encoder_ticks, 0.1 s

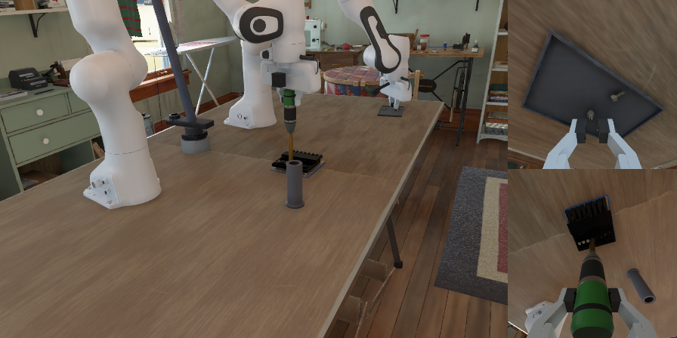R joints 19 -5 24 143 4 41 -29, 393 -43 976, 0 1 -100, 94 -35 -1, 35. L joints -30 34 -4 120 6 26 -178, 534 688 791, 1 0 -100, -65 76 0, 14. Camera 875 -1063 1251, -47 79 -39, 87 49 -6
2268,1986,2324,3680,2093,2519,1716,35,1707,2440,2000,3412,2111,2344,28,14

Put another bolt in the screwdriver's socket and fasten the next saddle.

2268,1990,2325,3685,2091,2507,1719,25,1707,2440,2000,3412,2110,2344,28,14
